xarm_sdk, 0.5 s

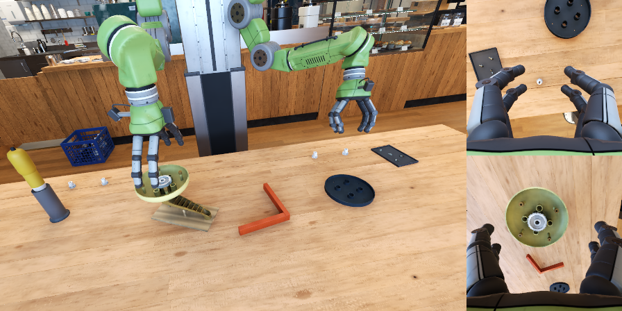R 507 -179 156, -1 0 -100, -97 26 1, 126, tips 18 -86 140, 18 85 140, -18 85 140, -18 -85 140. L 387 392 109, 36 -7 -93, -14 -99 2, 62, tips 18 39 146, 18 -39 147, -18 -39 147, -18 39 147. Base. Camera 971 -53 437, -84 8 -53, 14 99 -7
right.set_servo_cartesian([507.3, -178.8, 156.0, 179.3, 0.0, -104.9])
right.set_gripper_position(850)
right.move_thumb(18.4, -85.8, 140.1)
right.move_index(18.4, 85.4, 139.7)
right.move_middle(-18.4, 85.4, 139.7)
right.move_ring(-18.4, -85.4, 139.7)
left.set_servo_cartesian([387.2, 392.2, 109.4, 178.7, -21.5, -7.7])
left.set_gripper_position(418)
left.move_thumb(18.4, 39.2, 146.5)
left.move_index(18.4, -38.8, 146.6)
left.move_middle(-18.4, -38.8, 146.6)
left.move_ring(-18.4, 38.8, 146.6)
base.move(0.0, 0.0, 0.0)

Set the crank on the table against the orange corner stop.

right.set_servo_cartesian([519.9, -186.1, 151.1, 180.0, 0.3, -100.0])
right.move_thumb(18.4, -87.8, 138.8)
right.move_index(18.4, 88.2, 137.8)
right.move_middle(-18.4, 88.2, 137.8)
right.move_ring(-18.4, -88.2, 137.8)
left.set_servo_cartesian([384.0, 404.3, 78.0, 179.7, -26.0, -9.4])
left.set_gripper_position(239)
left.move_thumb(18.4, 24.2, 146.5)
left.move_index(18.4, -23.3, 146.6)
left.move_middle(-18.4, -23.3, 146.6)
left.move_ring(-18.4, 23.3, 146.7)
base.move(0.0, -0.1, 0.0)
